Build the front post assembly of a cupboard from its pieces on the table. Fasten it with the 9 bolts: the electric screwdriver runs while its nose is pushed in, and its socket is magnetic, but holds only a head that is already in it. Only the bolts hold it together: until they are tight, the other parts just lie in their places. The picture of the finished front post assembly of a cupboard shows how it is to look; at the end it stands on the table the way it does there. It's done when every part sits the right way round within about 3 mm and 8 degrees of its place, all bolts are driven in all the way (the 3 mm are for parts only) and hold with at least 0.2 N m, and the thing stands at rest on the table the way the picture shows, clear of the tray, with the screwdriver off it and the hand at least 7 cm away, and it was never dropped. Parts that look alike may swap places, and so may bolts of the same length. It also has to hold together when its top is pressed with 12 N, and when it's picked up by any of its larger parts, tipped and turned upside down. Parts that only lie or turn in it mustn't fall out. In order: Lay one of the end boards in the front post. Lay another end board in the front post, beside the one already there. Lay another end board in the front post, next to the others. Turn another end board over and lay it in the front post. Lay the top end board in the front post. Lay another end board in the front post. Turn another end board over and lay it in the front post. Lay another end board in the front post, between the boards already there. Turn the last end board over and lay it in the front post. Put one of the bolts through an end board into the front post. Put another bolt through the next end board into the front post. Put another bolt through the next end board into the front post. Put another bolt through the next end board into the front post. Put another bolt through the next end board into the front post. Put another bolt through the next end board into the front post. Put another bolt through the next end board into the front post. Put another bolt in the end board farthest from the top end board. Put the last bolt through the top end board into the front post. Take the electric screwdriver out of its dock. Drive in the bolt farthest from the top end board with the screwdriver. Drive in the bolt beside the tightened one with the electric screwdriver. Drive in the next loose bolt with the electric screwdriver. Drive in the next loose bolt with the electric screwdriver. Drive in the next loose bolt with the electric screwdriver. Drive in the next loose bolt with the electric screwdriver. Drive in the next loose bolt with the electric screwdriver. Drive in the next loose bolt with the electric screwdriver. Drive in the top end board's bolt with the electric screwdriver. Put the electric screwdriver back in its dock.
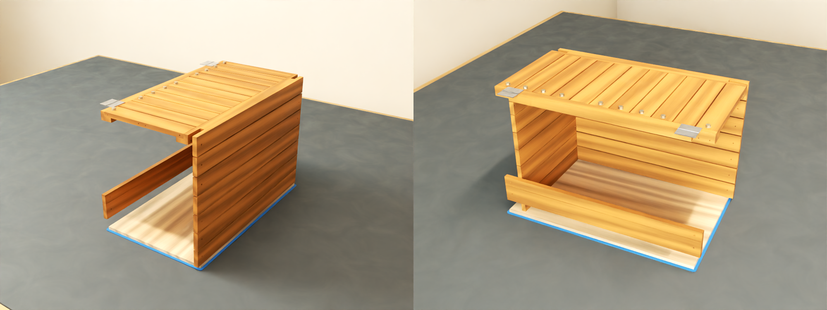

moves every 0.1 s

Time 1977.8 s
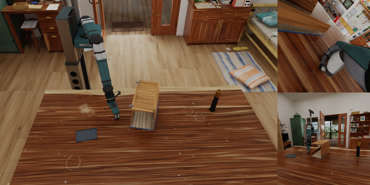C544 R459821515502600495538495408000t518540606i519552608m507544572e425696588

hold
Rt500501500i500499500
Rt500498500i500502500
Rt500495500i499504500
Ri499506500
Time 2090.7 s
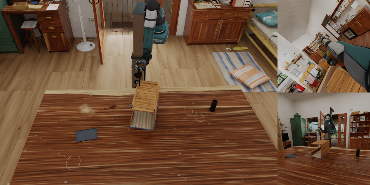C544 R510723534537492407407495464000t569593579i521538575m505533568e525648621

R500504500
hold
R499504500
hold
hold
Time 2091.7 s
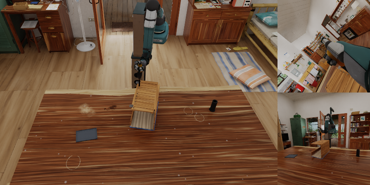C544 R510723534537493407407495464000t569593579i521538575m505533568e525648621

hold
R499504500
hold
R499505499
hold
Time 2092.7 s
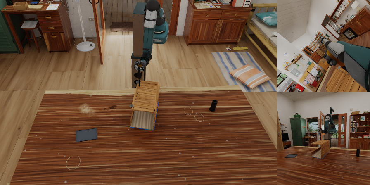C544 R509723534536493407407495464000t569593579i521538575m505533568e525649621

hold
hold
Rm500503491
Ri501500492
hold
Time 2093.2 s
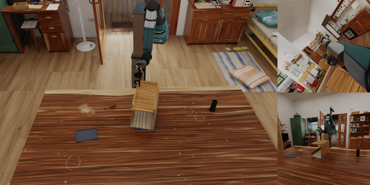C544 R510723534537493407407495464000t569593579i522537575m505533568e525649621

hold
hold
hold
hold
hold
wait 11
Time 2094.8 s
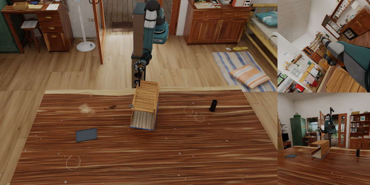C544 R509723534537493407407495464000t569593579i522537575m505533568e525649621

hold
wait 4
R500501500
R500499500
R500497501
R499495501
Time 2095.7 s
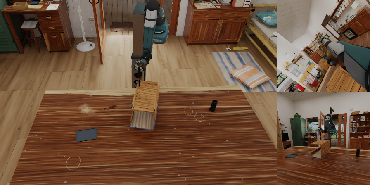C544 R510722534537492407407495464000t569593579i522537575m505533568e525648622

R499493500
R500491500
R500493501
R500495499
R499496494
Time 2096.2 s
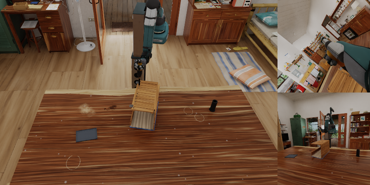C544 R509719534536491407407495464000t569593579i522537575m505532567e525646623

R497496488
R496497485
R496497486
R497500490
R498503495
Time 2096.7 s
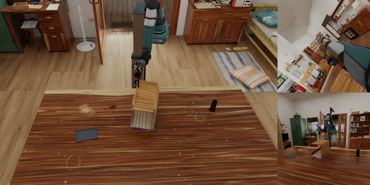C544 R507718527537491407407495464000t569593579i522537575m505532567e525647622

hold
hold
hold
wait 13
R502500501
R504500501
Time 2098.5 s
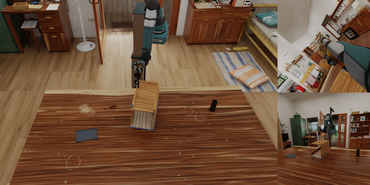C544 R507719527536491407407495464000t569593579i522537575m505532567e525648621

hold
R502500500500500500500
R501501500
R501503500
R501504500
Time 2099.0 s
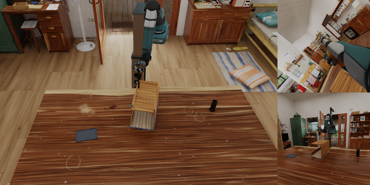C544 R508720527537491408407495463000t569593579i522537575m505532567e525649621

R501505500
R501507501501500500500
R500508500
R500507500
hold
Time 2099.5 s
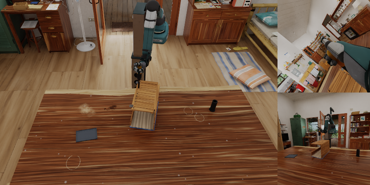C544 R509721527537492407407495463000t569593579i522537575m505532567e525650620

R499505500
hold
R499504501
R499504501
hold
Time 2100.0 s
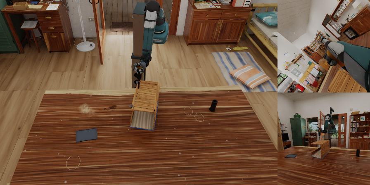C544 R509722527537492407407495463000t569593579i522537575m505532567e525650620

hold
hold
R499504500
hold
R499504501
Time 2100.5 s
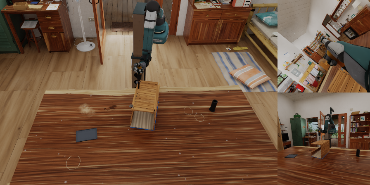C544 R508722527537492407407495463000t569593579i522537575m505532567e525650620

hold
hold
R500504501
R500505501
hold
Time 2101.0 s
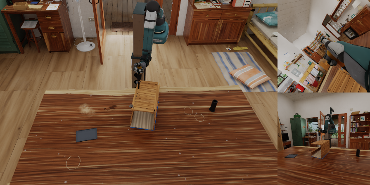C544 R509722527537492407407495463000t569593579i522537575m505532567e525650620

hold
hold
hold
R499504500
hold
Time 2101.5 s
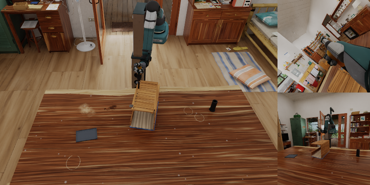C544 R509722527537492407407495463000t569593579i522537575m505532567e525650620

hold
R499505500
hold
hold
hold
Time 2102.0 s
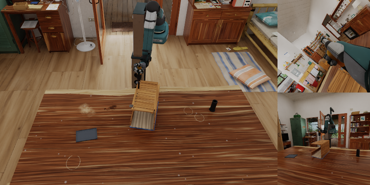C544 R509723527537492407407495463000t569593579i522537575m505532567e525650619

hold
hold
hold
hold
hold
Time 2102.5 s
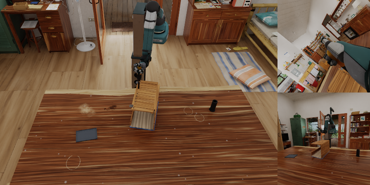C544 R509723527537492407407495463000t569593579i522537575m505532567e525650619

hold
R499505501
hold
hold
hold
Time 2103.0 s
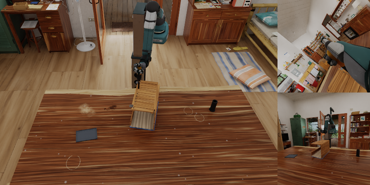C544 R508723527537492407407495463000t569593579i522537575m505532567e525651619

hold
hold
hold
hold
hold
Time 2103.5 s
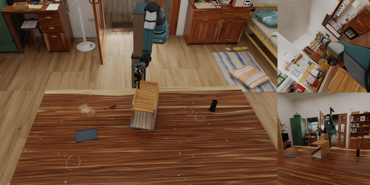C544 R508723527537492407407495463000t569593579i522537575m505532567e525651619

hold
hold
hold
hold
Ri500501492
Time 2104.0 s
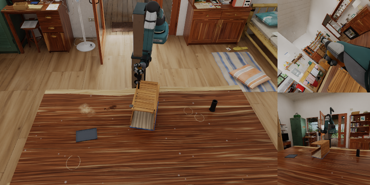C544 R509723527537492408407495463000t569593579i522537574m505532567e525651619

R498504501m501503491
hold
hold
hold
hold
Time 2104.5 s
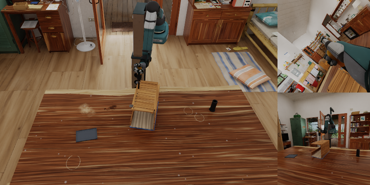C544 R509723527537492407407495463000t569593579i521537574m505532567e525651619

hold
hold
hold
hold
hold
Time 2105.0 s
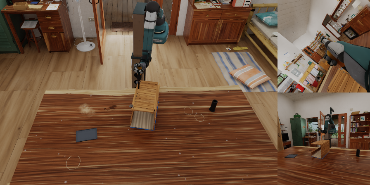C544 R509723527537492407407495463000t569593579i521537574m505532567e525651619

hold
hold
hold
hold
hold
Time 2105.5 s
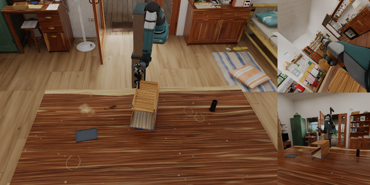C544 R509723527537492407407495463000t569593579i521537574m505532567e525651619

hold
hold
hold
hold
hold
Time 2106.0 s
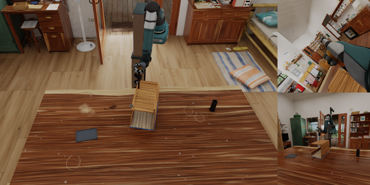C544 R509723527537492407407495463000t569593579i521537574m505532567e525651619

hold
R499501500
R500499500
R500497500
R500496500
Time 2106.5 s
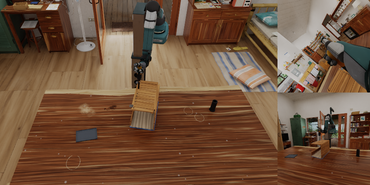C544 R509722527537492407407495463000t569593579i521537574m505532566e525650620

R499493501
R499491501
R500492501
R500494500
R498496495
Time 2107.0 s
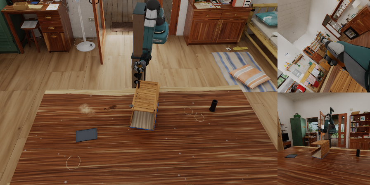C544 R509719527537491408407495463000t569593579i521537574m505532566e526648621

R496497488
R496497481
R496497476
R496497476500500500500
R496498480
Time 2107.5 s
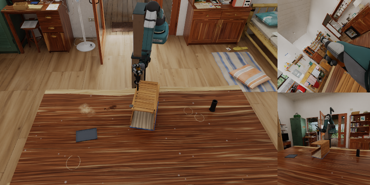C544 R506717517537491408407495463000t569593579i521537574m505532566e525651619

R497501488501500500500
R498504495
R499504499
R499502500
hold
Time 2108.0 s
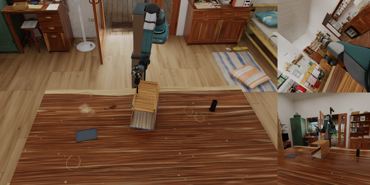C544 R505719513537491408407496463000t569593579i521537574m505532566e525654617

hold
hold
R500499500
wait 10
R501500500
R501501500
R501502500
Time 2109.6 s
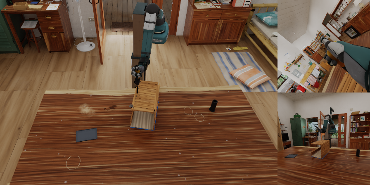C544 R505719513537491408407496463000t569593579i521537574m505532566e525654617

R501502500
R500504500
R500506501
R500507501
R500508500
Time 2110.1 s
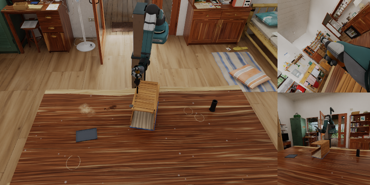C544 R506721513537491408407496463000t569593579i521537574m505532566e525655616

hold
hold
hold
R499504500
hold
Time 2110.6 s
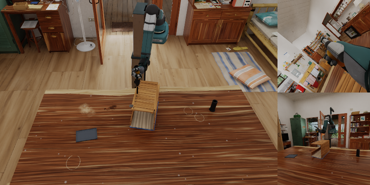C544 R505722513537492408407496463000t569593579i521537574m505532566e524655616

hold
hold
R500504501
hold
hold
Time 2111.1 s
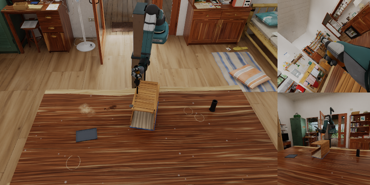C544 R505722513537492408407496463000t569593579i521537574m505532566e524655616

hold
hold
hold
hold
R500504500
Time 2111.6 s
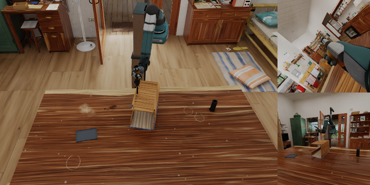C544 R505722513537492408407496463000t569593579i521537574m505532566e524655616

R500505500
hold
hold
hold
hold
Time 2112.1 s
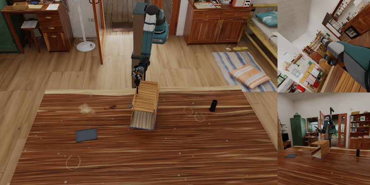C544 R506722513538492408407496463000t569593579i521537574m505532566e524656616

hold
R499504500
hold
hold
hold
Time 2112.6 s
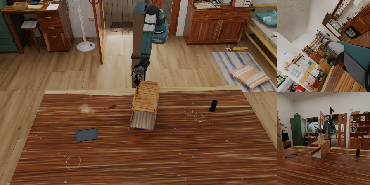C544 R505722513537492408407496463000t569593579i521537574m505532566e524656616

hold
R499504500
hold
hold
R500504500
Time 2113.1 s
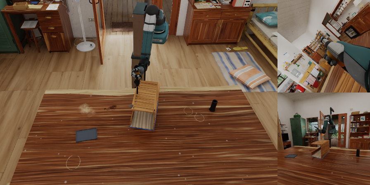C544 R505722513537492408407496463000t569593579i521537574m505532566e524656616

hold
hold
hold
R500504500
hold
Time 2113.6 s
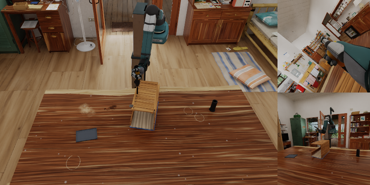C544 R505723513537492408407496463000t569593579i521537574m505532566e524656616

R500505501
hold
hold
R499504500
hold
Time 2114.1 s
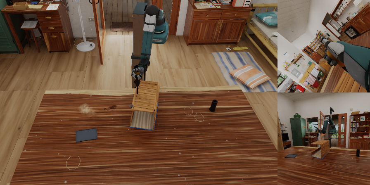C544 R505723513537492408407496463000t569593579i521537574m505532566e524656616

hold
hold
hold
hold
hold
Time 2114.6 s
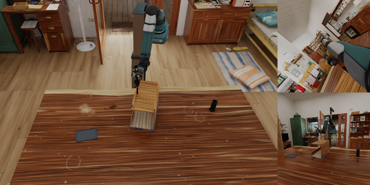C544 R505723513537492408407496463000t569593579i521537574m505532566e524656616

hold
hold
hold
Ri501501492m500503492
Rm500503491
